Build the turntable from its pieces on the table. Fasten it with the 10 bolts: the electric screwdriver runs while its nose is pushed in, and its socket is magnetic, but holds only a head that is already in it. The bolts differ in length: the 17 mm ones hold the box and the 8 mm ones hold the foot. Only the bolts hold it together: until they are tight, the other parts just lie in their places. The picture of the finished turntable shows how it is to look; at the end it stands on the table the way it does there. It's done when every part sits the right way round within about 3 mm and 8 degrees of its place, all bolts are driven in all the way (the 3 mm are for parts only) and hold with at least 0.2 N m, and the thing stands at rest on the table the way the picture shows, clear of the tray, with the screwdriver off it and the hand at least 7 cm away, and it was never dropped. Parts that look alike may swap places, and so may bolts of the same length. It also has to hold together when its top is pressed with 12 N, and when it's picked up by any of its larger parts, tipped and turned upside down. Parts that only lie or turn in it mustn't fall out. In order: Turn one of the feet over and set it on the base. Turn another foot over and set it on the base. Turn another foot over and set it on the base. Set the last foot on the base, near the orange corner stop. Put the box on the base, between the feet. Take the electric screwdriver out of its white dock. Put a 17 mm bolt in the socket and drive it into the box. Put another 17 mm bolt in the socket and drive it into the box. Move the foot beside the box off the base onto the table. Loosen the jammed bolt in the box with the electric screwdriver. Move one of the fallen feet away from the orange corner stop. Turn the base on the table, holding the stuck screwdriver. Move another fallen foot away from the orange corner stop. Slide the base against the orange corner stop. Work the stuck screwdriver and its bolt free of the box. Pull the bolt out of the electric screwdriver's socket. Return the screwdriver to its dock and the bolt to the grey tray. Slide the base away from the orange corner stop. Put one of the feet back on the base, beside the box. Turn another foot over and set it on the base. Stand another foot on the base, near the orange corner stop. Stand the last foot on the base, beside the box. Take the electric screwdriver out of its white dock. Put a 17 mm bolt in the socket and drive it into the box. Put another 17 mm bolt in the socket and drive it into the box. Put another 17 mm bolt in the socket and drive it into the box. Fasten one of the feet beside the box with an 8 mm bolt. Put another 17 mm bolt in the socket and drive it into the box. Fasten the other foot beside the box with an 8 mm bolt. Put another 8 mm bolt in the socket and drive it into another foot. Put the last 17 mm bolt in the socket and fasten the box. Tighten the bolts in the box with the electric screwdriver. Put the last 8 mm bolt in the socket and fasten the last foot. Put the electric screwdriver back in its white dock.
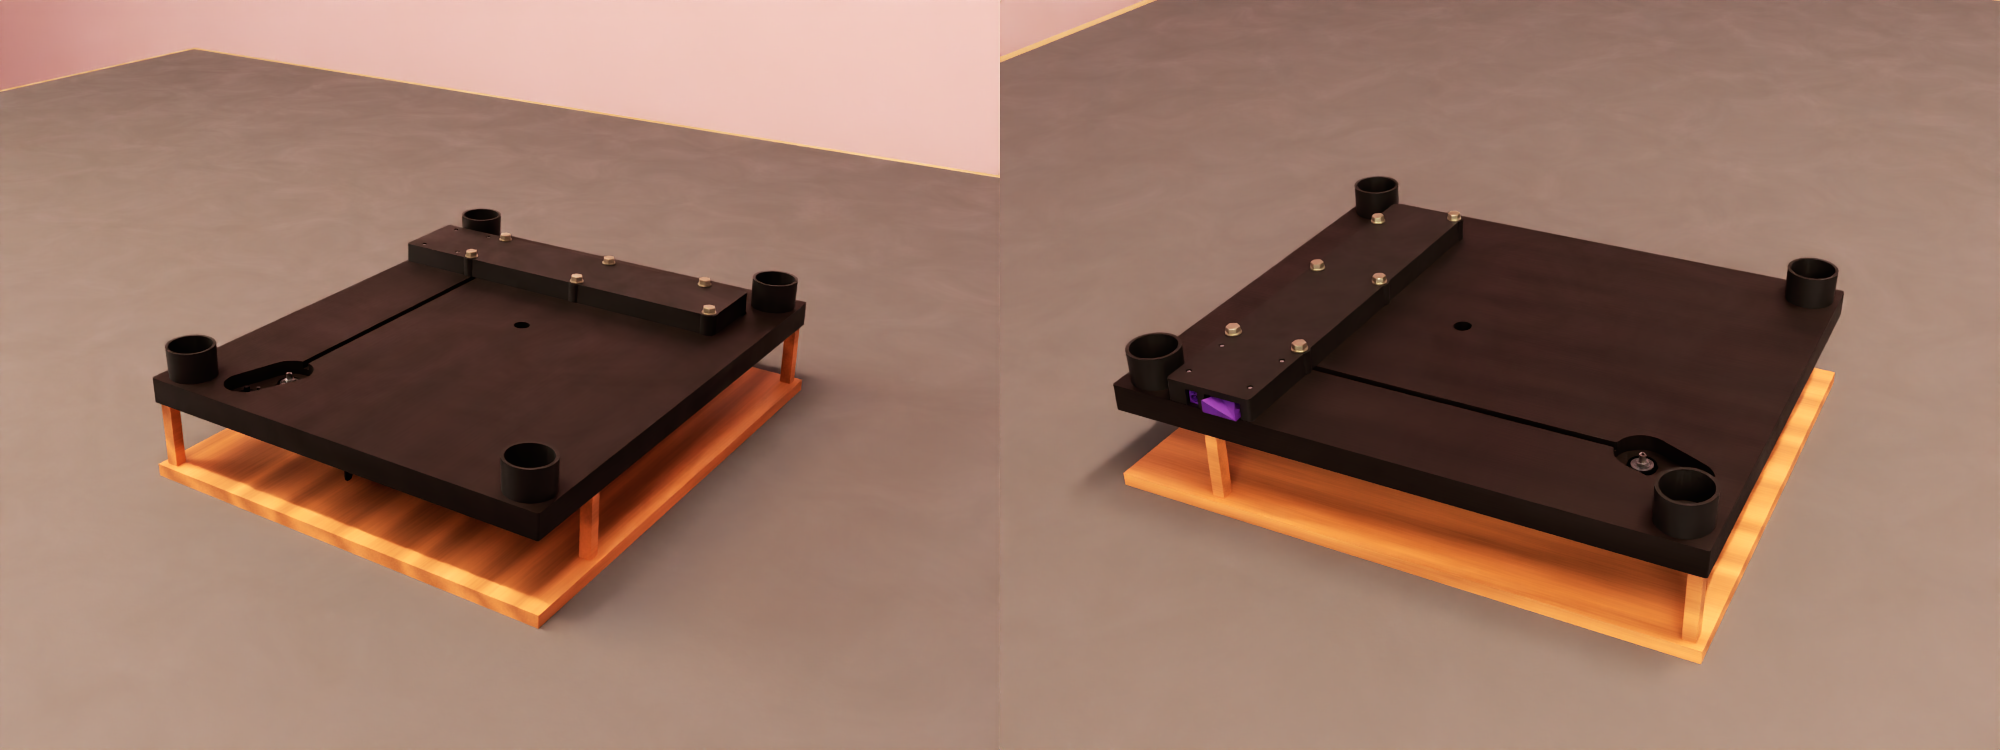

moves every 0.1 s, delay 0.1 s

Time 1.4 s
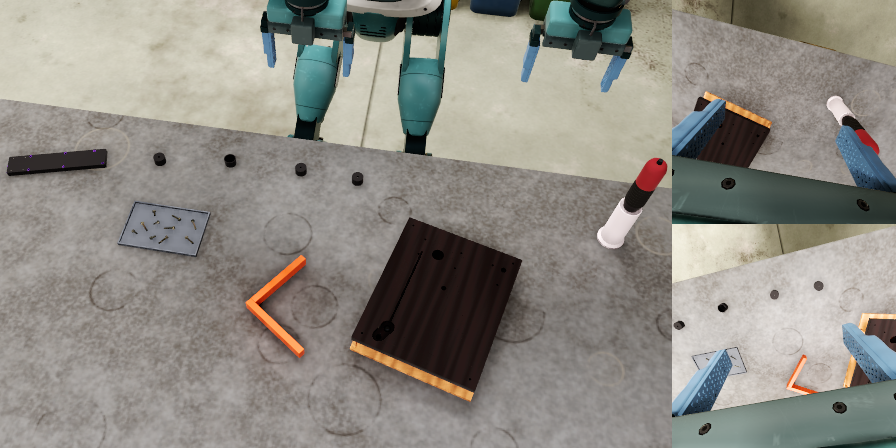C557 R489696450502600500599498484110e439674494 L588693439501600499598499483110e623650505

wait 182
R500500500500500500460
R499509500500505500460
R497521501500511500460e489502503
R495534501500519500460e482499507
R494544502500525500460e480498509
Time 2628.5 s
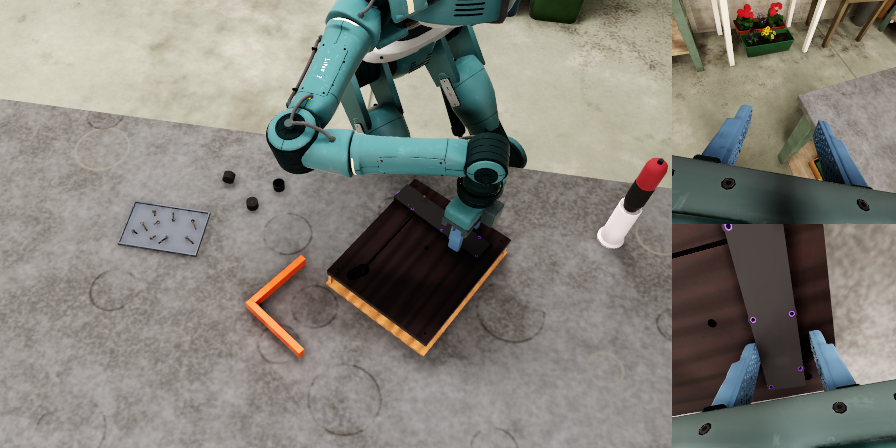C557 R557753406502600502563497577045e486712426 L702702481560558445432500426062e686698578

hold
hold
hold
hold
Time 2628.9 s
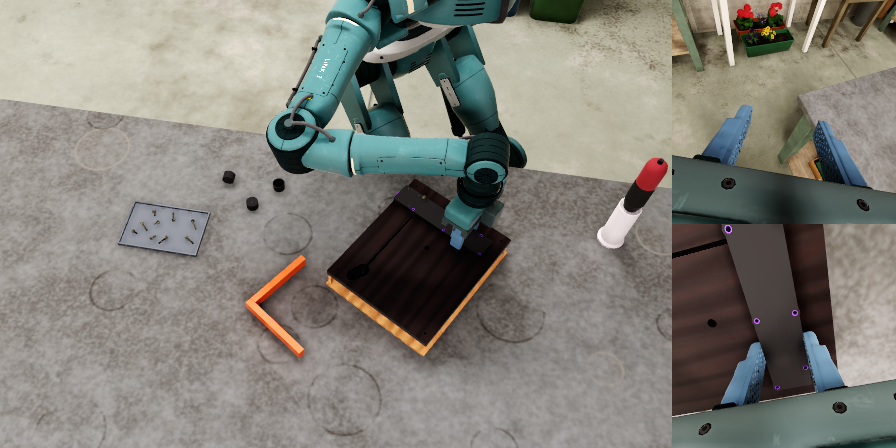C557 R557753406502600502563497577039e486712426 L702702481560558445432500426062e686698578

hold
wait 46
R501500500
hold
R501500500
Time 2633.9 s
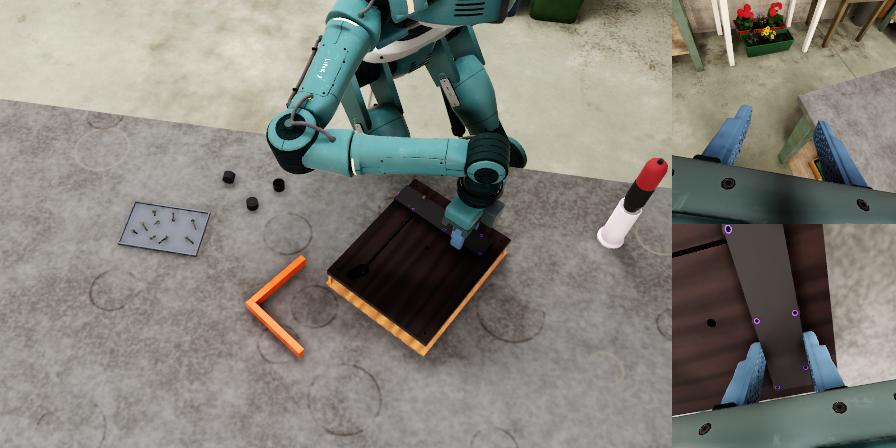C557 R557753406502600502563497577039e486712426 L702702481560558445432500426062e686698578

hold
hold
hold
hold
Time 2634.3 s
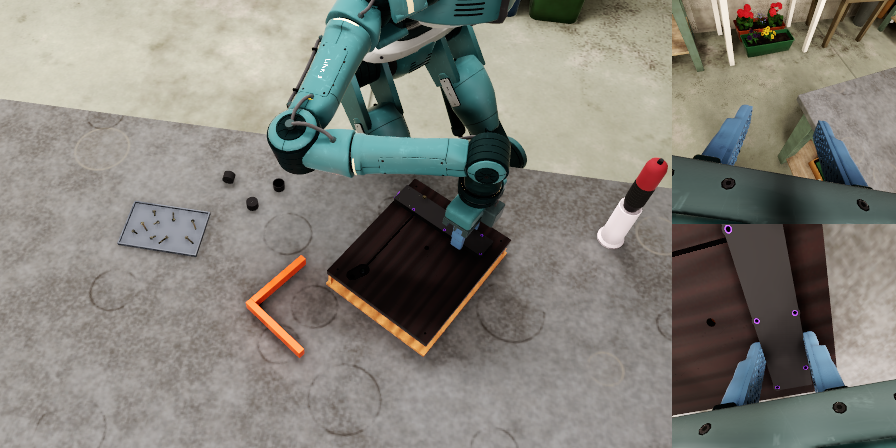C557 R557753406501600502563497578039e486712426 L702702481560558445432500426062e686698578

hold
hold
hold
hold
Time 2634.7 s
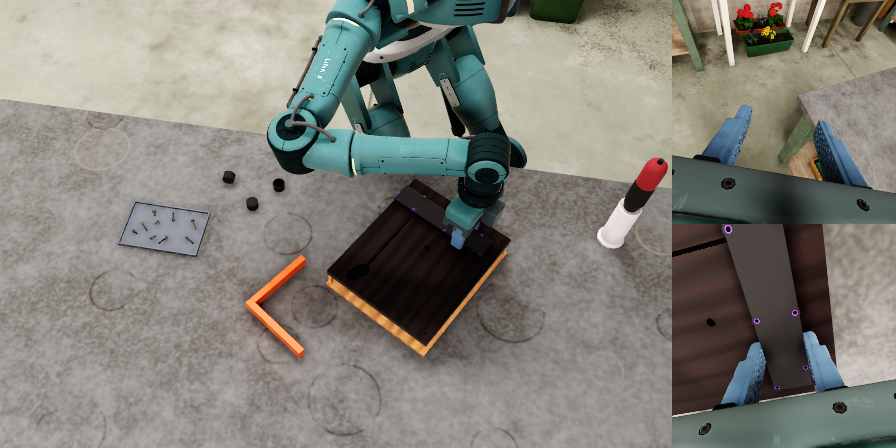C557 R557753406501600502563497578039e486712426 L702702481560558445432500426062e686698578

hold
hold
hold
hold
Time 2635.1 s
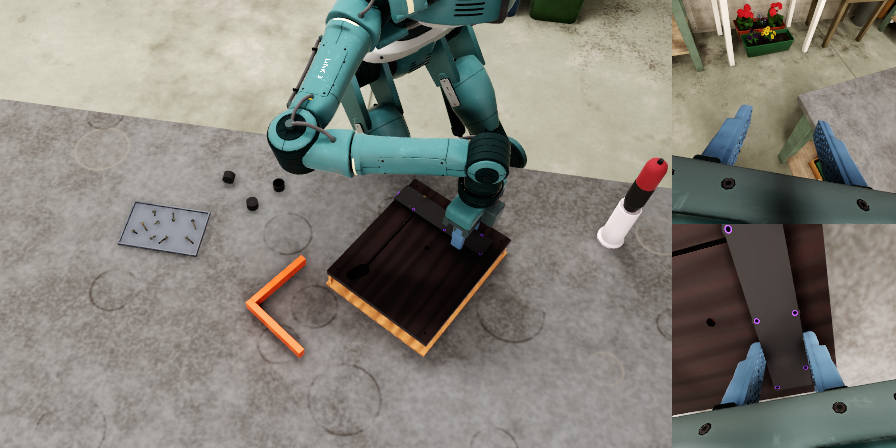C557 R557753406501600502563497578039e486712426 L702702481560558445432500426062e686698578

R500500500500500500514
R500500500500500500510
hold
hold
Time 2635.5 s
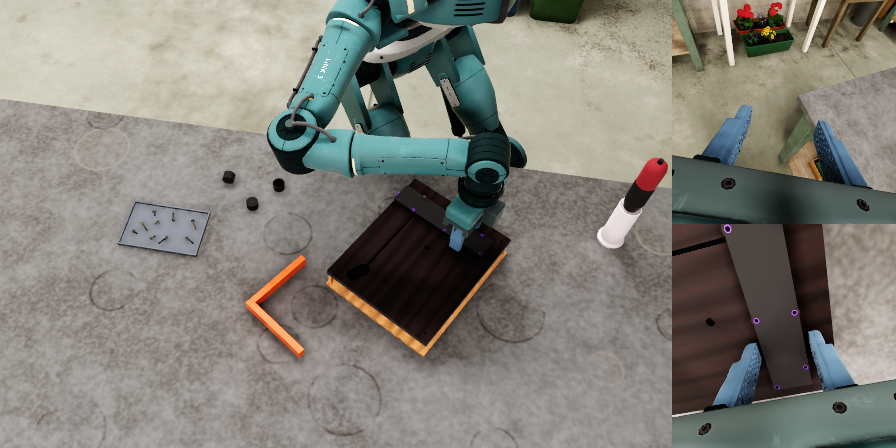C557 R557753406501600502563497578049e486712426 L702702481560558445432500426062e686698578

hold
hold
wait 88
R500492501
R500481501
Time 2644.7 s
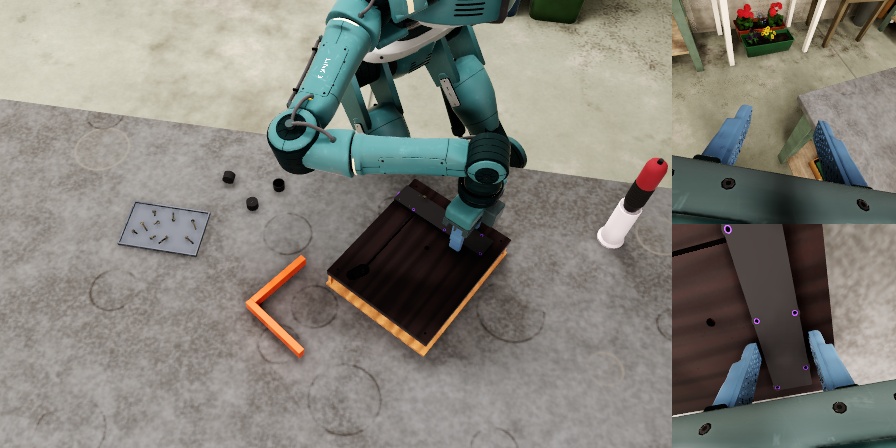C557 R557752406501600502563497578049e486712425 L702702481560558445432500426062e686698578

R501476501
R501477501
R500486500
R500494500
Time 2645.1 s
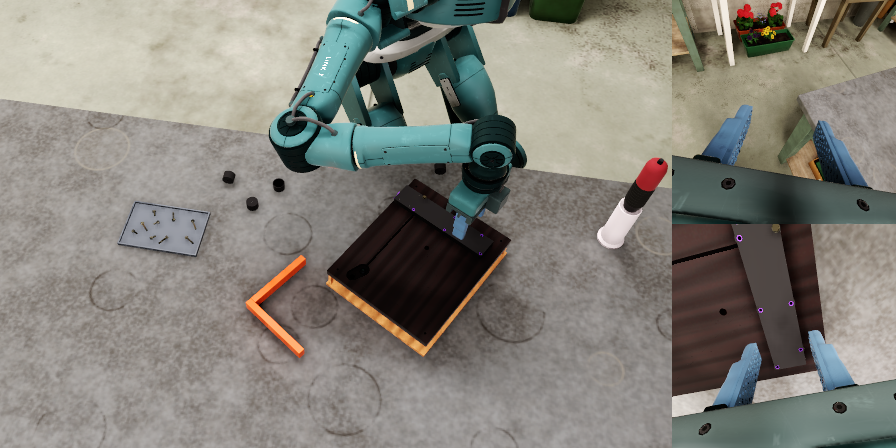C557 R558743406502600502563497578049e488710424 L702702481560558445432500426062e686698578

hold
hold
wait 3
B499499495
B496495482
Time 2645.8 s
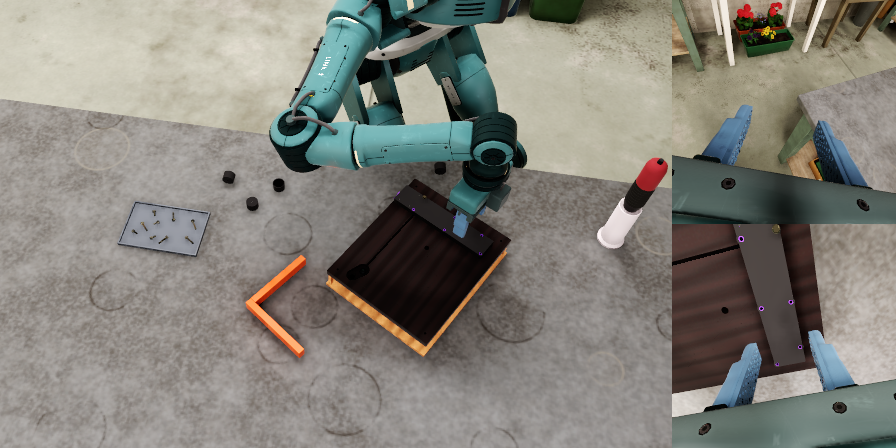C557 R557743406501600502563497578049e487709425 L702702481560558445432500426062e686698578

B493491464
B489487449
B487485441
R500500500 B487485441
